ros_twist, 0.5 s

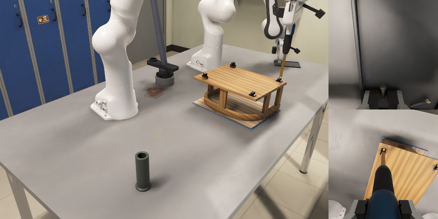R 558 97 350, 2 0 -100, 18 -98 0, 34. L 332 714 16, 0 0 -100, 48 -87 0, 10. Camera 939 -1093 620, -58 67 -47, 76 65 0

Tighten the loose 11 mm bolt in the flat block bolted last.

right_twist: {linear: {x: -0.026, y: 0.003, z: -0.022}, angular: {x: 0.00, y: 0.00, z: 0.00}}
right_gripper: {position: 0.000}
left_twist: {linear: {x: 0.000, y: 0.000, z: 0.000}, angular: {x: 0.00, y: 0.00, z: 0.00}}
left_gripper: {position: 0.010}
